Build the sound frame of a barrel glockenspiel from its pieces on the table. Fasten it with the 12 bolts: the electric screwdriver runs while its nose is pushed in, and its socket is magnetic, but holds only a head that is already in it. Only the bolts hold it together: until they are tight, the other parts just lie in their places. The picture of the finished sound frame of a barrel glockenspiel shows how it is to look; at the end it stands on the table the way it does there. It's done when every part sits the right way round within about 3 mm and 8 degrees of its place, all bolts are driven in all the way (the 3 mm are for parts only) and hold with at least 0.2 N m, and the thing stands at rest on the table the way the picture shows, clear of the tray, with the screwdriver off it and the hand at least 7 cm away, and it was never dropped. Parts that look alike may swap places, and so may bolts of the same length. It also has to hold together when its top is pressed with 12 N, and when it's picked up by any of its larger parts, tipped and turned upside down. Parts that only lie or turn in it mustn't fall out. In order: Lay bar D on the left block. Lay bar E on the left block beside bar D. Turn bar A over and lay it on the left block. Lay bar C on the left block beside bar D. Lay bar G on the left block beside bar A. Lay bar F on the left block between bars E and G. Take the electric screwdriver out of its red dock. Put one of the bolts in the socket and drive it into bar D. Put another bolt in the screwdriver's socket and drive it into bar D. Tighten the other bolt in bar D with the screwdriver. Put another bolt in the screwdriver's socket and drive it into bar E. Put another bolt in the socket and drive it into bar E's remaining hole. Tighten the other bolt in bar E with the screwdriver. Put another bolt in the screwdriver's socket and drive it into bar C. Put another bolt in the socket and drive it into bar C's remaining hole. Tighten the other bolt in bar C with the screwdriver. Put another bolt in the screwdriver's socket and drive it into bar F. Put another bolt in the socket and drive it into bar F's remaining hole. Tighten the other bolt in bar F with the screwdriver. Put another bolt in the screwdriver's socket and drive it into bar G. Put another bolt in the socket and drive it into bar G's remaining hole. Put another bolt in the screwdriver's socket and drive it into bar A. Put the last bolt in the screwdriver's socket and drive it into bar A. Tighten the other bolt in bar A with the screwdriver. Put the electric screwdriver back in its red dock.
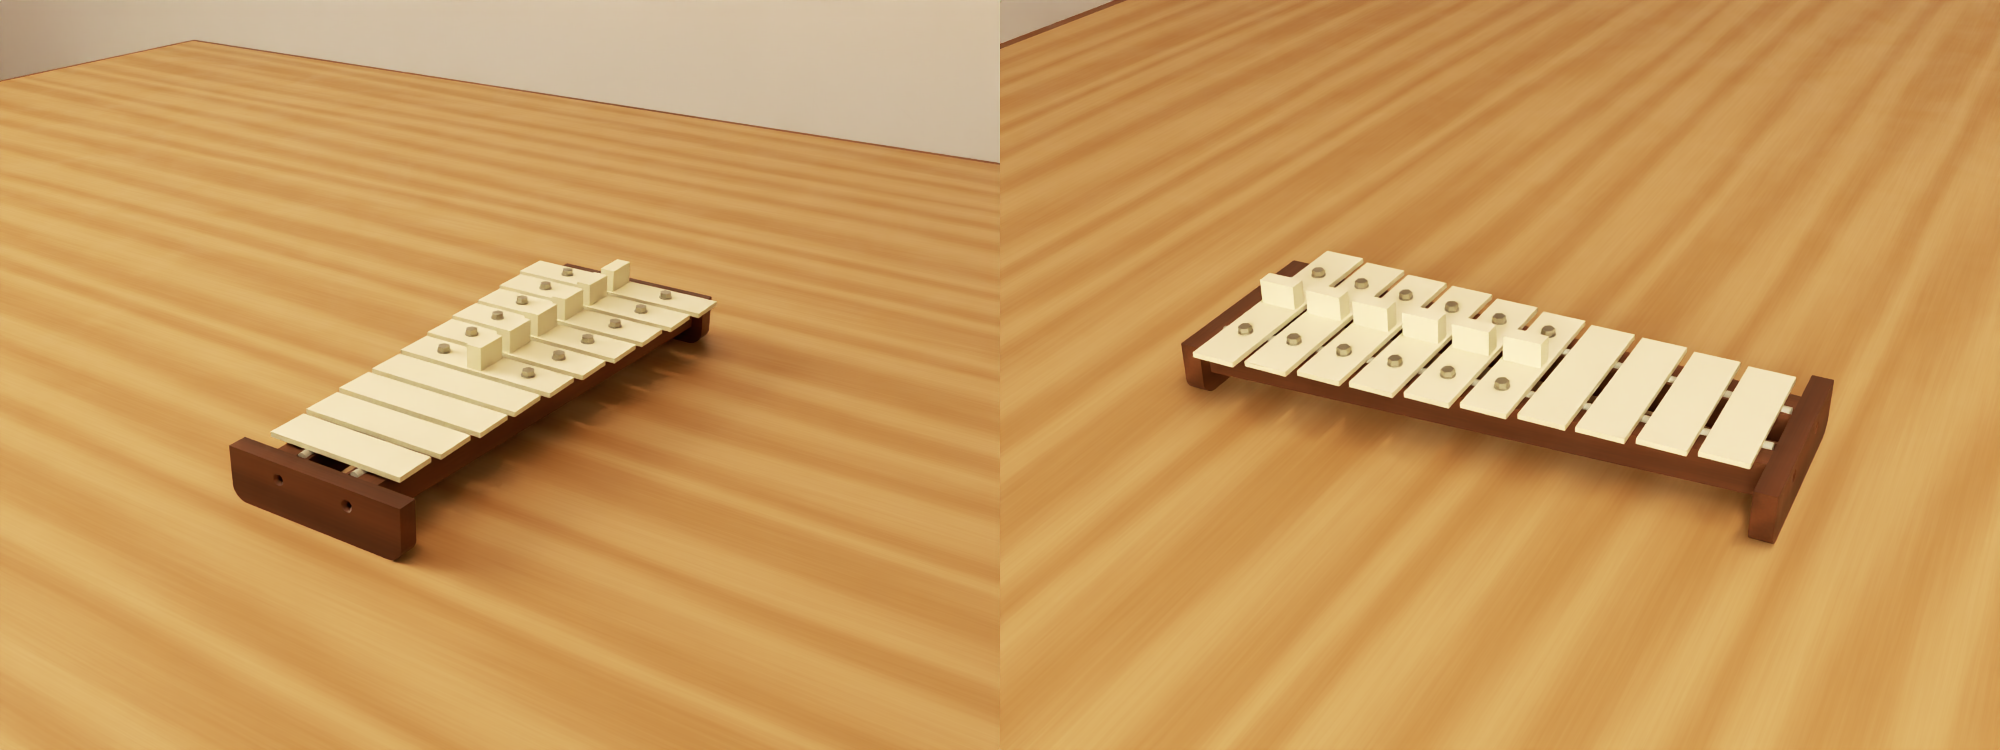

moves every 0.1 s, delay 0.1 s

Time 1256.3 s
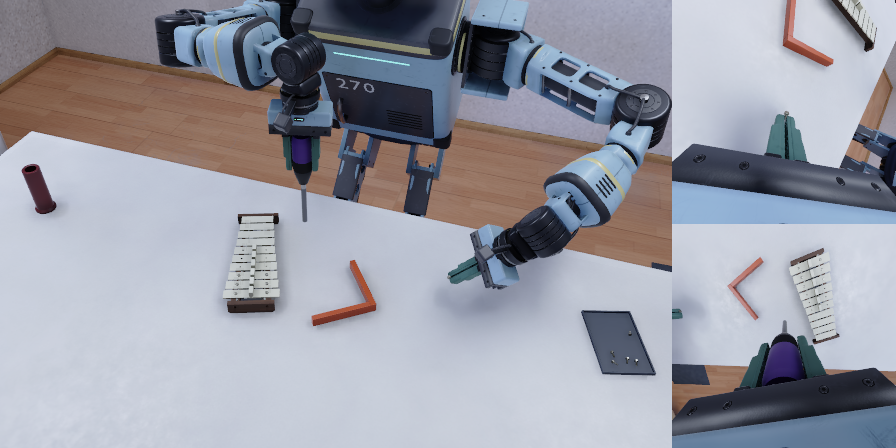C542 R487678486499600496400500507037e428637535 L555728463435573523488461591002e644660499

L449496519496508517500
L450497519496507518500
L450496519495507518500e481519490
L450496518495507518500
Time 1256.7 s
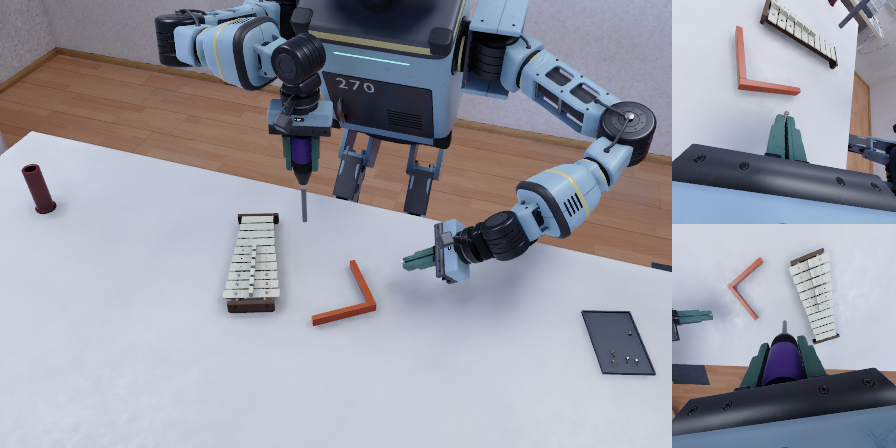C542 R487678486499600496400500507037e428637535 L532726472421556527509467594002e637668494

L450496518494506518500
L450497518494505518500e478539497
L450495517494505518500e475544500
L452495517494504517500e473545503
